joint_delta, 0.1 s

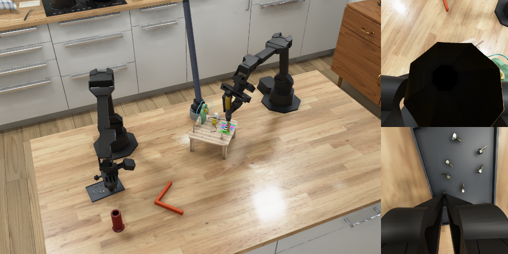R joints -16 5 127 0 48 -104, 353 -558 15, -1 0 -100, -100 4 1, 2. L joints 60 15 72 6 68 -11, 304 12 235, 13 -41 -90, -94 -34 2, 28. Camera 1589 -671 1310, -73 28 -63, 37 93 -1

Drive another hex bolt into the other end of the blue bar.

R499500500501502498498 L500500500500500500495
